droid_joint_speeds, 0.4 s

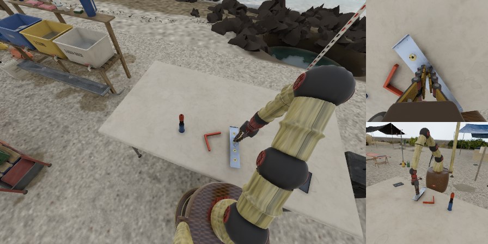R joints 18 44 -2 117 19 26 -3, 518 -115 69, -3 16 -99, -54 -83 -12, 6. Torso joints 252. Base. Camera 47 200 970, 52 8 -85, 16 -99 0

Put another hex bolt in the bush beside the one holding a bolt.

[0.01, 0.00, 0.01, 0.01, 0.04, -0.02, -0.05, 0.84, 0.000, 0.000, 0.000, 0.000]
